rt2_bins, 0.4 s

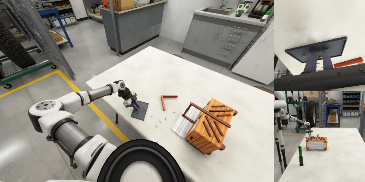R 653 42 19, -12 -53 -84, 97 -22 0, 16. Base. Head 5 49. Camera 247 7 672, 65 6 -76, 9 -100 0

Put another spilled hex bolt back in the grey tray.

0 128 128 130 128 128 128 227 128 128 128 128 128
